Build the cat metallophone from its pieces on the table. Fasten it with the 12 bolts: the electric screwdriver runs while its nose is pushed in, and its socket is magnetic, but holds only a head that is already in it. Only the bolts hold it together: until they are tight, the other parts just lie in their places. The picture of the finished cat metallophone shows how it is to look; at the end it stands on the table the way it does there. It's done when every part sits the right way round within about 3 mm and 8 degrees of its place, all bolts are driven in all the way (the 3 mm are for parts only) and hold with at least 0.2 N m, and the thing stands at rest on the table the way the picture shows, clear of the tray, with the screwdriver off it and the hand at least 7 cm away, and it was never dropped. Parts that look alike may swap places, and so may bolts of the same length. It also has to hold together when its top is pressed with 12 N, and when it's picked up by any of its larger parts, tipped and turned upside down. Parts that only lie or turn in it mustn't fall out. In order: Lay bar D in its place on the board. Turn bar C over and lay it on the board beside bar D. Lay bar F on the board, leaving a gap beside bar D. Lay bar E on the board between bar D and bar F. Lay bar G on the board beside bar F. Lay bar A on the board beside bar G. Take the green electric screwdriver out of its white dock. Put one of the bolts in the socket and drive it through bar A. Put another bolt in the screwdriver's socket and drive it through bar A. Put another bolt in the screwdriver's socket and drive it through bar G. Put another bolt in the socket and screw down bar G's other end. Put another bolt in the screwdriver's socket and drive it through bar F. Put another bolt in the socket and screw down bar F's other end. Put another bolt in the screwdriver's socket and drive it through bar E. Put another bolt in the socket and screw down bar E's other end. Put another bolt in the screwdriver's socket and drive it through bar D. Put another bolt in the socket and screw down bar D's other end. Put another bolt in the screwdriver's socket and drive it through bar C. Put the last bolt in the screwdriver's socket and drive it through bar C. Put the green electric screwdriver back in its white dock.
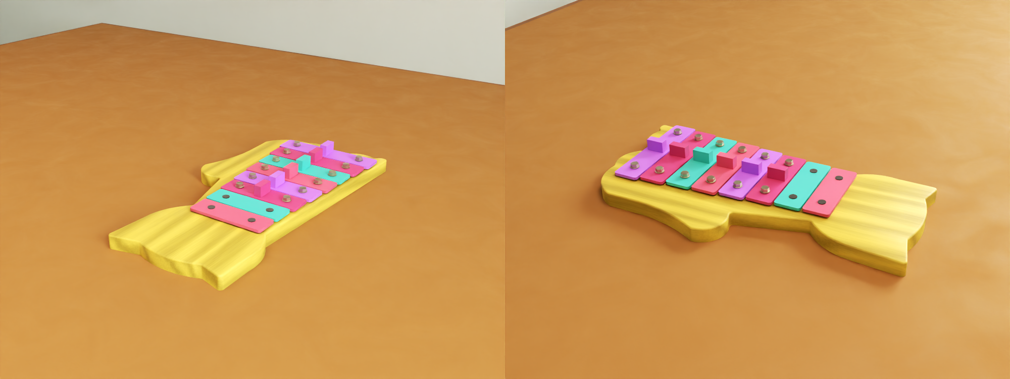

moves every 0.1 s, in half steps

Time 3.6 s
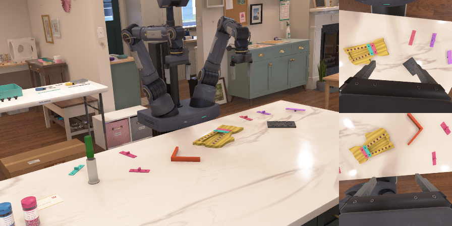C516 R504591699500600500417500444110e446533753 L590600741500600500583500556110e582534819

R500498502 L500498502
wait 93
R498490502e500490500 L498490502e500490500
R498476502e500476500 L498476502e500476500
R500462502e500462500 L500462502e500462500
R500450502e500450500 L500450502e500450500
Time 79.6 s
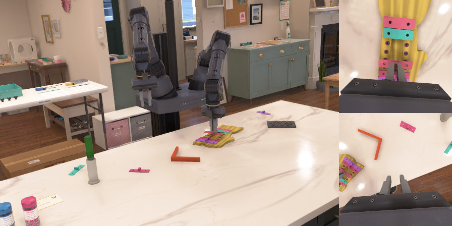C516 R464610663500600501403500476024e459511731 L544657693499600500582501443007e564549751

L502502504
L502506506
L502512506
L502516506
L502514506
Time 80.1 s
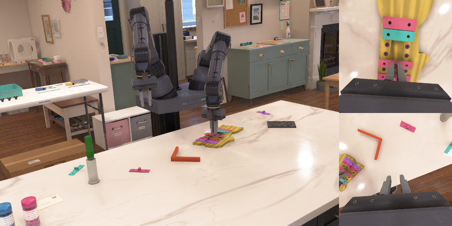C516 R464610663500600501403500476024e459511731 L545661694499600500582501443007e564550751

L502510504
hold
L502502502
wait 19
L500498502
hold
L498498502500502500500
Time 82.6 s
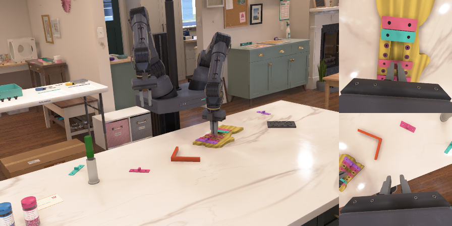C516 R464610663500600501403500476024e459511731 L545662694499600500582501443007e564551750

hold
hold
L500500502
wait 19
L500500502500500500514
L500500502500500500509
hold
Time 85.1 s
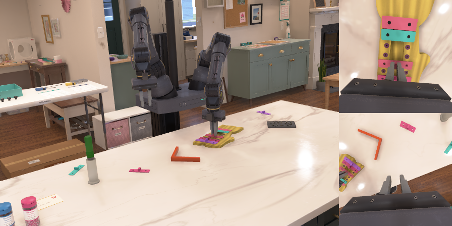C516 R464610663500600501403500476024e459511731 L545662694500600500581500442008e564551750

hold
hold
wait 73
L502490504
L502478504
L500464504
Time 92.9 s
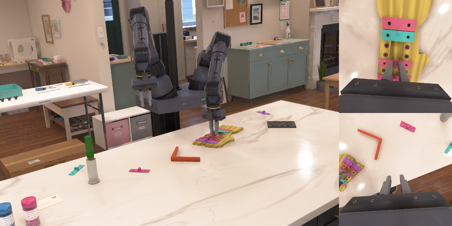C516 R464610663500600501403500476024e459511731 L545660694500600500581500442016e564550751

L498456504
L500458502
L500464500
L500476500
hold
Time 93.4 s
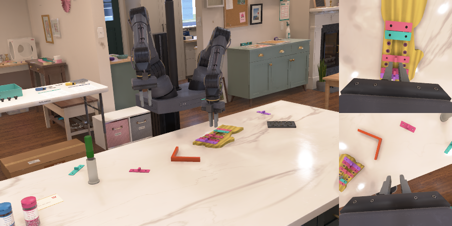C516 R464610663500600501403500476024e459511731 L545651694500600500581500442016e565544754

hold
L502498502
hold
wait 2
B503495500
B509484500
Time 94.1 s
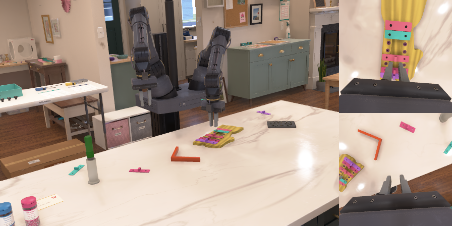C516 R464609662500600500403500476024e459511730 L544650693499600500581500442016e564544753

L498500500 B516471500
B522460500
B526453500
B528449500
B527451500
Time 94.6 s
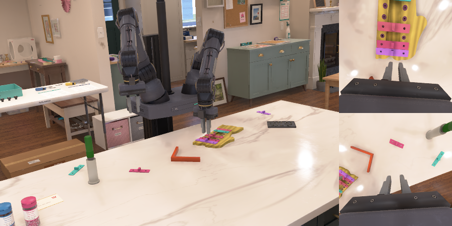C516 R451610637500600501403500476024e448511708 L531651668500600500581501442016e553544730

B524456500
B520463500
B514475500
B507487500
hold
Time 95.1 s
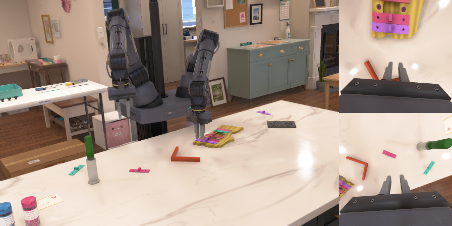C516 R443610623500600501403500476024e438511691 L524651654500600500581501442016e544544714

hold
hold
hold
hold
hold
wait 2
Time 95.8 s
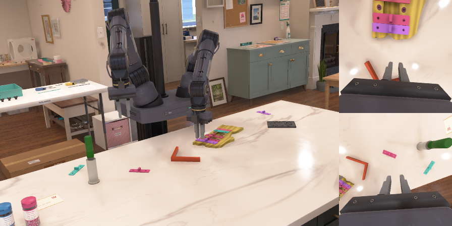C516 R443610623500600501403500476024e438511691 L524650654500600500581501442016e544544713

hold
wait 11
R496500504500504500500 L504496508500500500508
R488502504500512500500 L512494516
R476506503500524500500 L523492531500502500500
R466512503500536500500 L537492547500504500500
